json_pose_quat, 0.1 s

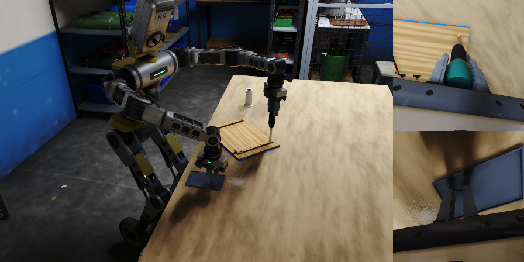R 541 -201 21, 0 0 -100, -98 -20 0, 15. L 602 185 181, 0 0 -100, 83 -55 0, 36. Base. Camera 1148 -1082 888, -53 68 -51, 80 59 -4
{"right": {"position": [0.541, -0.201, 0.021], "rotation": [0.001, 0.773, -0.634, 0.002], "gripper": 0.015}, "left": {"position": [0.602, 0.185, 0.181], "rotation": [0.001, 0.881, 0.473, -0.003], "gripper": 0.036}, "base": [0.000, 0.000, 0.000]}

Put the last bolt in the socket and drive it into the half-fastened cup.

{"right": {"position": [0.542, -0.201, 0.016], "rotation": [0.001, 0.774, -0.633, 0.002], "gripper": 0.007}, "left": {"position": [0.602, 0.185, 0.174], "rotation": [0.000, 0.881, 0.473, -0.006], "gripper": 0.026}}
